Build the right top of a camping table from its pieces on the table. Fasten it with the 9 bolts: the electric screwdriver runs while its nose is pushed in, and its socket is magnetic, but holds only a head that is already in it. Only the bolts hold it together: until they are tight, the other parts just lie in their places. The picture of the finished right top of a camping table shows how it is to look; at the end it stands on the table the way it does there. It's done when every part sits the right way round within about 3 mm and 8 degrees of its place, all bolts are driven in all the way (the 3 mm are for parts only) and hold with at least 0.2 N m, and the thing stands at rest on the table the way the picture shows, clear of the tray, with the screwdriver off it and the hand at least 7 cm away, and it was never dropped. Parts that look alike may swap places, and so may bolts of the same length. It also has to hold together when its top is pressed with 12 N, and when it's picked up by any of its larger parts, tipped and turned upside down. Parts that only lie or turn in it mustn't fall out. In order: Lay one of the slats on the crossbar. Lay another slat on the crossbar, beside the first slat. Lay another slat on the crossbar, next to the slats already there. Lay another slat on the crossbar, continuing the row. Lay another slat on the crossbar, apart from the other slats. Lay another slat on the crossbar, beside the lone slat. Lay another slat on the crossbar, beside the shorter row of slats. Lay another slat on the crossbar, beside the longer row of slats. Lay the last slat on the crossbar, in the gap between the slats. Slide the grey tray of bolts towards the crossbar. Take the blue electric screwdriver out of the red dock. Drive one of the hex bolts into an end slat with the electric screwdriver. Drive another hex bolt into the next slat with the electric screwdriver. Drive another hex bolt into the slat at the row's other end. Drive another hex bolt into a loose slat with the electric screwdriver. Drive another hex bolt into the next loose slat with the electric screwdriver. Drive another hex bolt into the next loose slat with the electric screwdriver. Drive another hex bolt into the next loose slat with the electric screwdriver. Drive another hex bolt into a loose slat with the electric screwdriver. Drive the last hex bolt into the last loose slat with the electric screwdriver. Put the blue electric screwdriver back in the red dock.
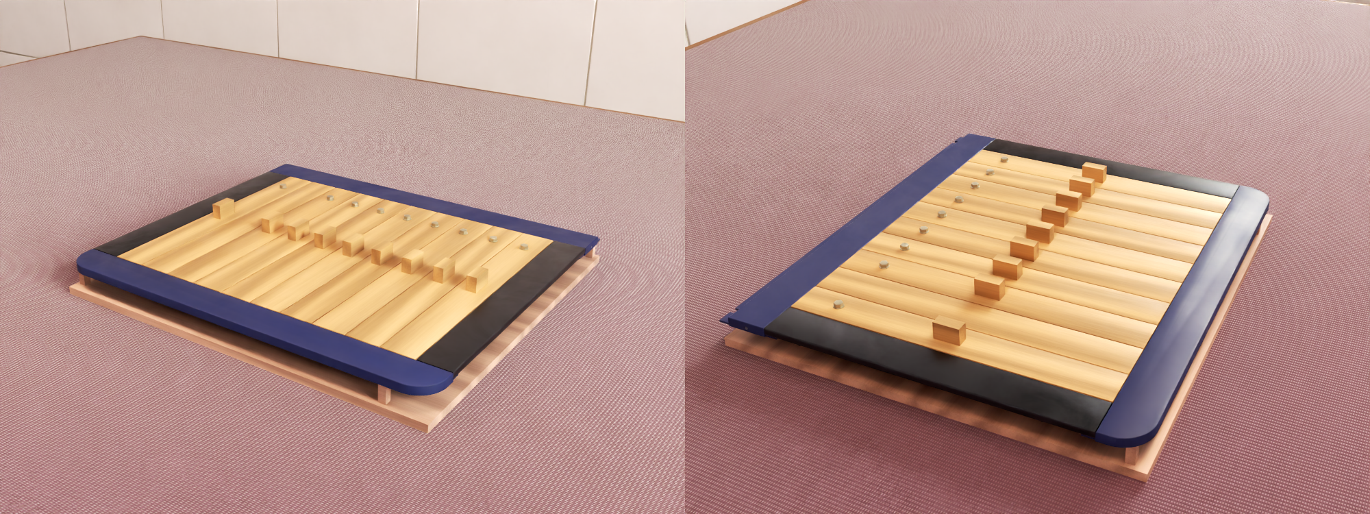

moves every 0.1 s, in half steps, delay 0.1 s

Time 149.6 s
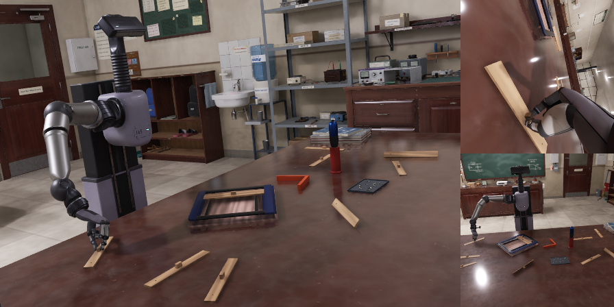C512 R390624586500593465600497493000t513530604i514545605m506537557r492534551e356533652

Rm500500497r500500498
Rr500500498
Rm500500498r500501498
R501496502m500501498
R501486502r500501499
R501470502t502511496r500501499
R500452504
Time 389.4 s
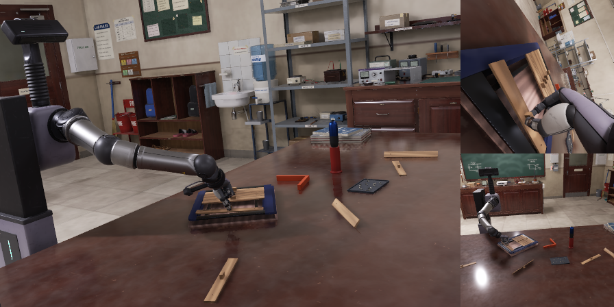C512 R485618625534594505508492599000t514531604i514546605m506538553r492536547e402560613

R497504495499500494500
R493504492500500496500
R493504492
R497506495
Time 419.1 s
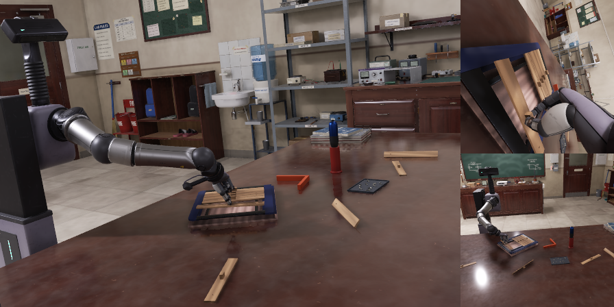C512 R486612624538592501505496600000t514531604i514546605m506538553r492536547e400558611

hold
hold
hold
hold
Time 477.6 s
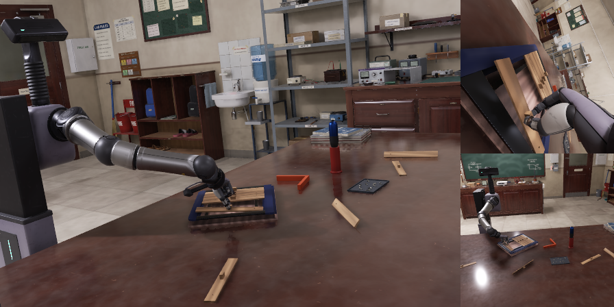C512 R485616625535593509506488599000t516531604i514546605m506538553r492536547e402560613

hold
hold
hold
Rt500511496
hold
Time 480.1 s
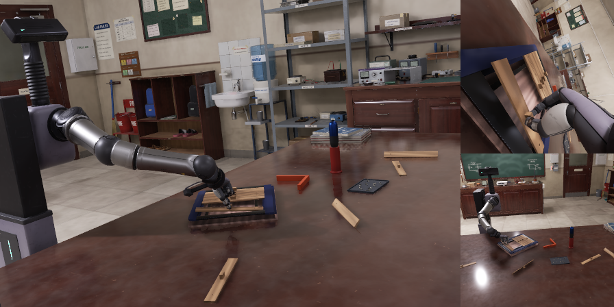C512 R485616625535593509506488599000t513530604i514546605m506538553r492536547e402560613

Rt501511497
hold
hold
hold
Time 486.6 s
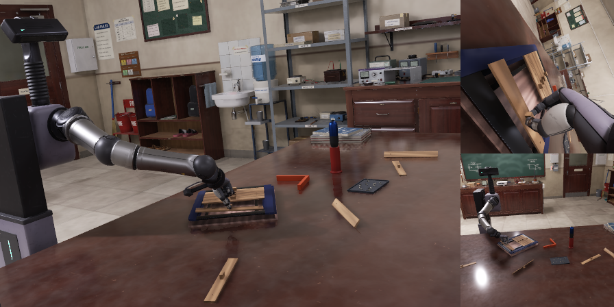C512 R485616625534593509506488599000t513531604i514546605m506538553r492536547e402560613

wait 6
Rt502510496
hold
hold
hold
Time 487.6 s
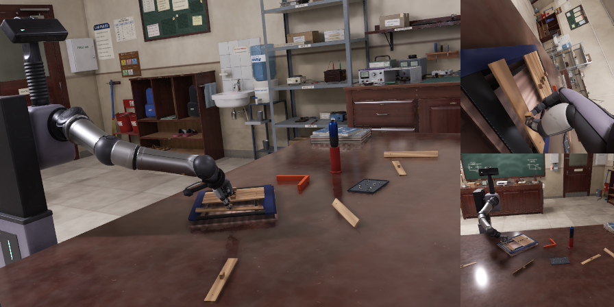C512 R485616625534593509506488599000t513531604i514546605m506538553r492536547e402560613

hold
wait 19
Rt501510497
hold
hold
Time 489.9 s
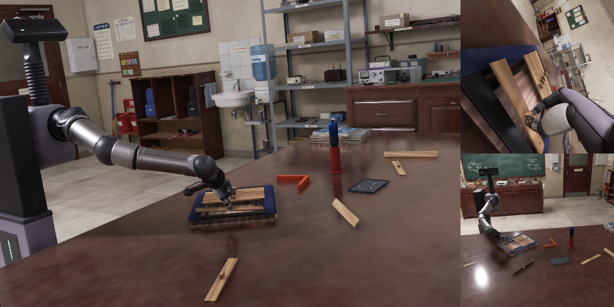C512 R485616625535593509506488599000t513531604i514546605m506538553r492536547e402560613

hold
hold
hold
hold
hold
hold
hold
hold
hold
hold
hold
hold
hold
hold
hold
hold
hold
hold
hold
hold
Rt501511496
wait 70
Rt502511496
hold
hold
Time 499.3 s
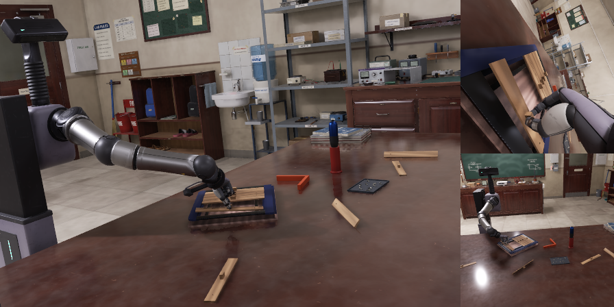C512 R485616625534593509506488599000t513531604i514546605m506538553r492536547e402560613

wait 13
Rt501511496
hold
hold
hold
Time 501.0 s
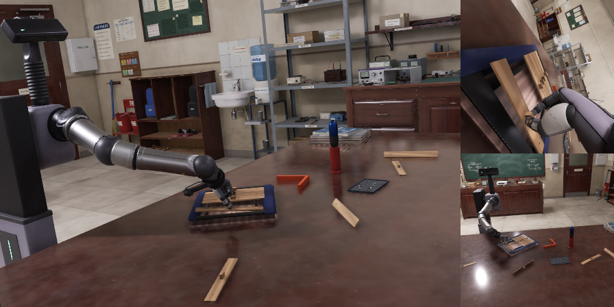C512 R485616625534593509506488599000t514531604i514546605m506538553r492536547e402560613

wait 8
R498502504496502498500
R496506505492506495500
R498508504490506495500
R499506503491506496500
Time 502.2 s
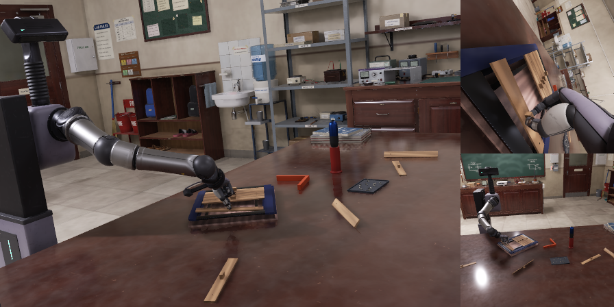C512 R485617625535593507507489599000t513531604i514546605m506538553r492536547e401560613

R504504502494504494500
R504504500497502495500
R503504498499500494500
R500504496499500494500
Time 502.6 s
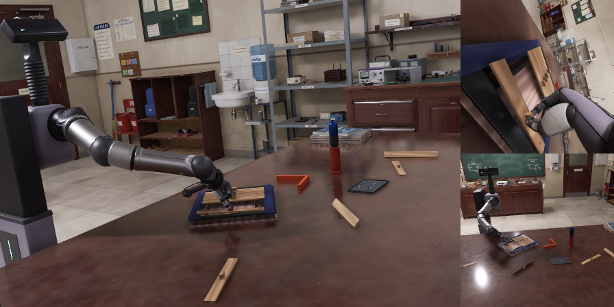C512 R485618625538592503510493599000t513531604i514546605m506538553r492536547e400560612

R496504493
R495504491500500496500t501510497
hold
R500504496
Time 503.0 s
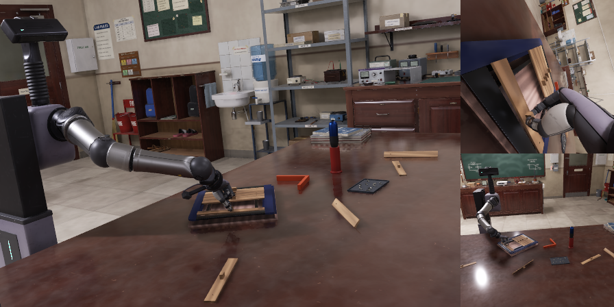C512 R485618624541591503509493599000t513532603i514547605m506538553r492536547e399561611

hold
hold
hold
hold
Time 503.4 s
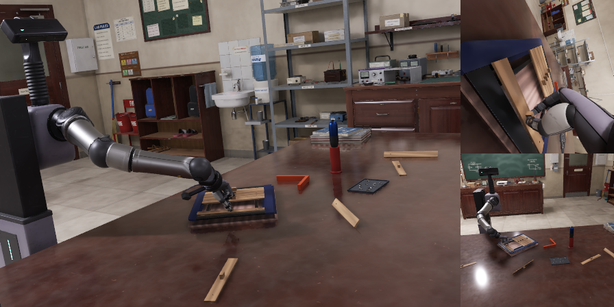C512 R485618624542591503509493599000t513532603i514548605m506538553r492536547e399561611

hold
hold
hold
hold
hold
hold
Rt502508497
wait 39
Rt503508498
hold
hold
hold
hold
Ri501488496
hold
hold
hold
hold
hold
hold
hold
hold
hold
Rt502508497
hold
hold
hold
hold
hold
hold
hold
hold
hold
hold
Ri502487495
hold
hold
hold
hold
hold
hold
hold
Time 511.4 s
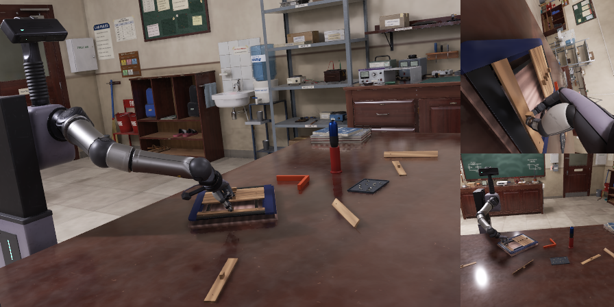C512 R485618624542591503509493599000t513531604i513547605m506538553r492536547e399561611

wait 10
Ri502491496
hold
hold
R501500502498498501500
R503500501
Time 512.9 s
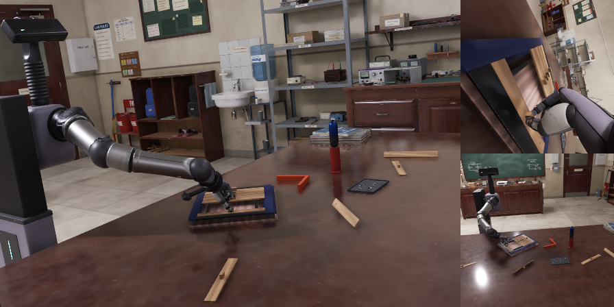C512 R485619624541591503509493599000t513532604i515545605m506538553r492536547e399561611

R503502501
R503504501501500497500
R499506503
R497506502500500496500
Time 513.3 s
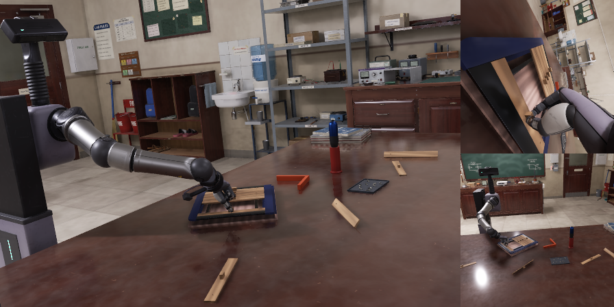C512 R486619623542591503508493599000t514534603i515543604m506538553r492536547e400561612

R497506502t500507497
hold
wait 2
Rt501508498
hold
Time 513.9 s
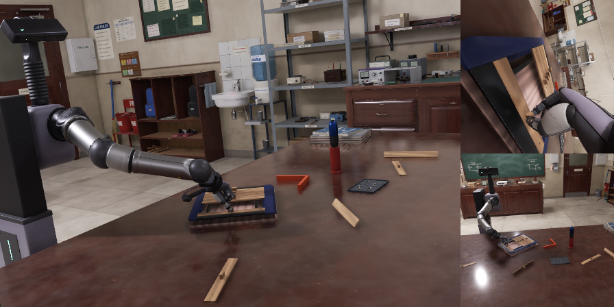C512 R486619624543590503508493599000t512534603i515543604m506538553r492536547e399562611

hold
hold
hold
hold
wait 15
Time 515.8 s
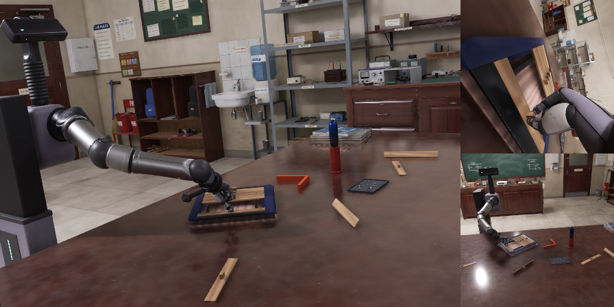C512 R486619624543590502508493599000t512534603i515543604m506538553r492536547e399562611

hold
hold
hold
hold
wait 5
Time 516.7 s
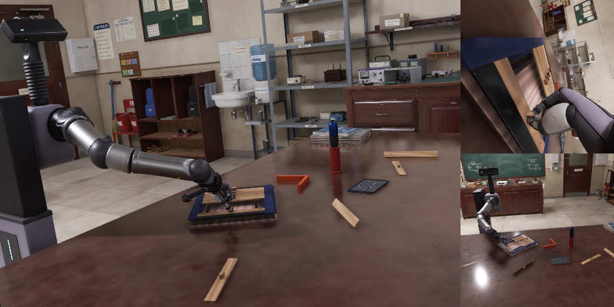C512 R485619624543590502508493599000t512534603i515543604m506538553r492536547e399562611

hold
hold
hold
hold
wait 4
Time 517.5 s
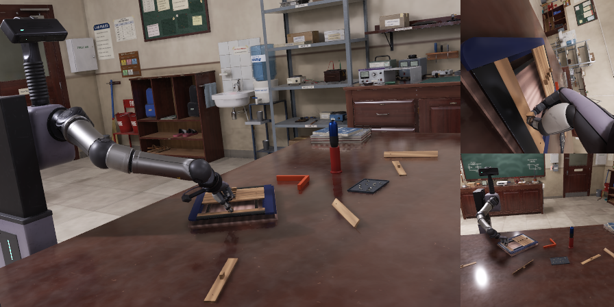C512 R485619623543590502508493599000t512534603i515543604m506538553r492536547e398562611

hold
hold
hold
hold
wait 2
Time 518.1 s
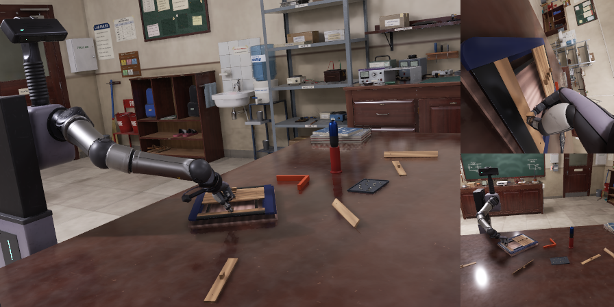C512 R485619623543590502508493599000t512534603i515543604m506538553r492536547e399562611

hold
hold
hold
hold
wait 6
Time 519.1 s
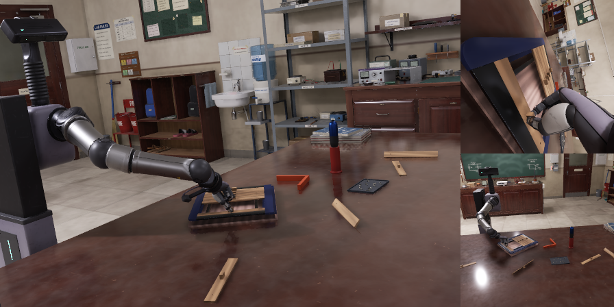C512 R485619623543590502508493599000t512534603i515543604m506538553r492536547e398562611

hold
hold
hold
hold
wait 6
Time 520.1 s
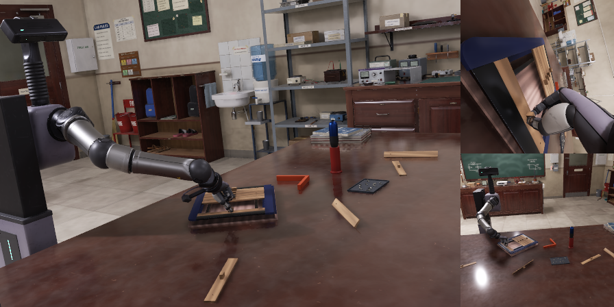C512 R485619623543590502508493599000t512534603i515543604m506538553r492536547e399562611

hold
hold
hold
hold
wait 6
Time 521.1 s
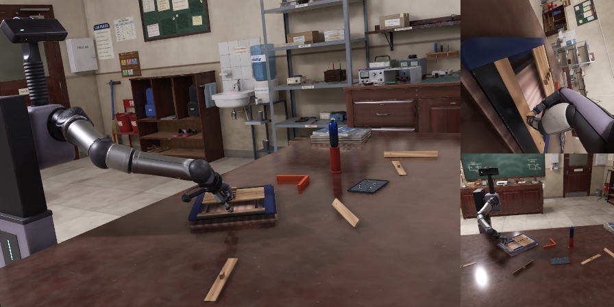C512 R485619623543590502508493599000t512534603i515543604m506538553r492536547e399562611

hold
hold
hold
hold
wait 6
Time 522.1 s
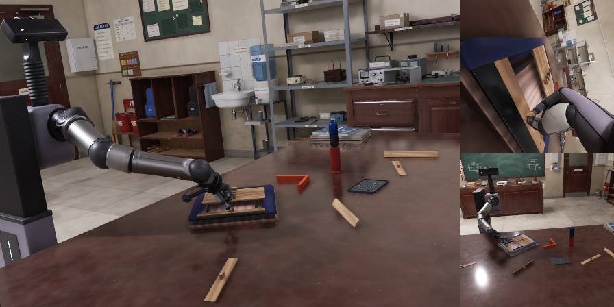C512 R485619623543590502508493599000t512534603i515543604m506538553r492536547e398562611

hold
hold
hold
hold
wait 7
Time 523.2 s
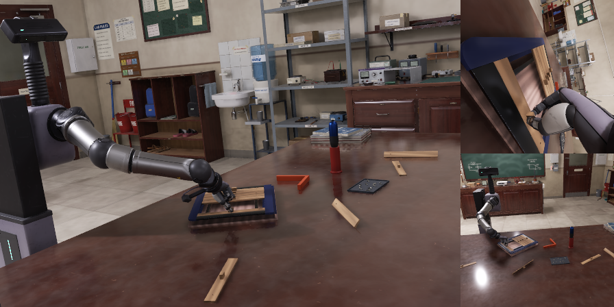C512 R485619624543590502508493599000t512534603i515543604m506538553r492536547e399562611

hold
hold
hold
hold
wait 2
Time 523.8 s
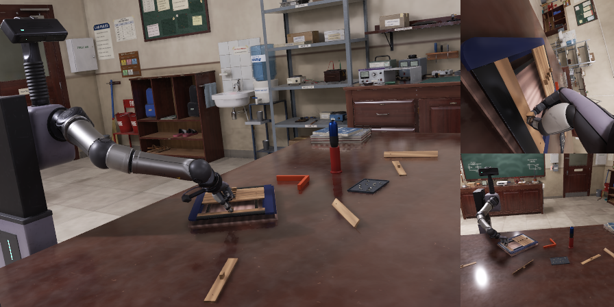C512 R485619623543590502508493599000t512534603i515543604m506538553r492536547e398562611

hold
hold
hold
hold
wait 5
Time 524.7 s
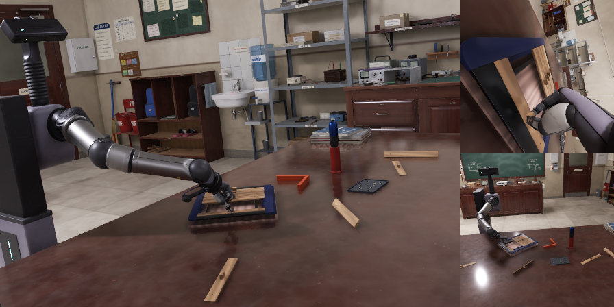C512 R486619623543590502508493599000t512534603i515543604m506538553r492536547e398562611

hold
hold
hold
hold
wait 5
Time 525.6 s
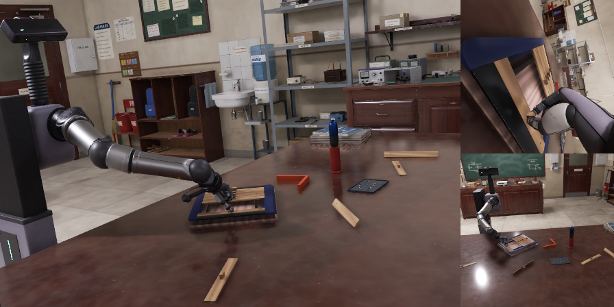C512 R486619624543590502508493599000t512534603i515543604m506538553r492536547e399562611

hold
hold
hold
hold
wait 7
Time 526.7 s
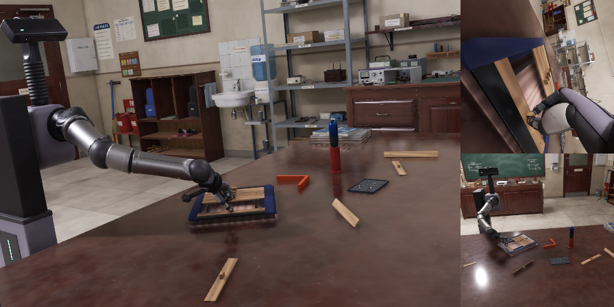C512 R485619623543590502508493599000t512534603i515543604m506538553r492536547e398562611

hold
hold
hold
hold
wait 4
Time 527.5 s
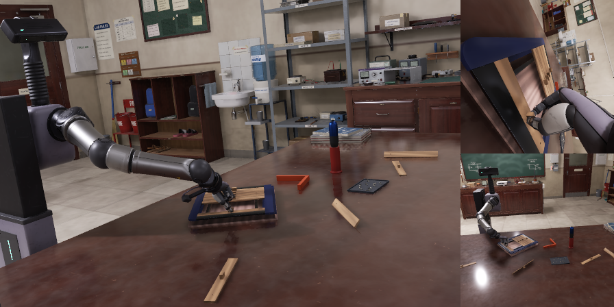C512 R485619624543590502508493599000t512534603i515543604m506538553r492536547e399562611

hold
hold
hold
hold
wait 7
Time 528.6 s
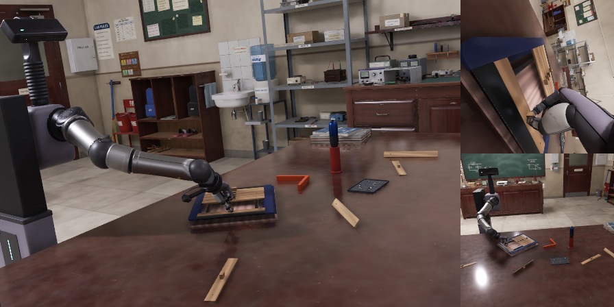C512 R485619623543590502508493599000t512534603i515543604m506538553r492536547e399562611

hold
hold
hold
hold
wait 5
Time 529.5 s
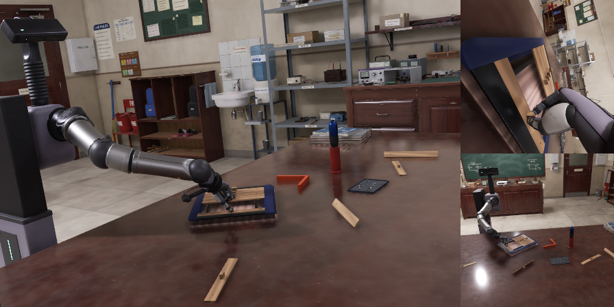C512 R485619623543590502508493599000t512534603i515543604m506538553r492536547e398562611

hold
hold
hold
hold
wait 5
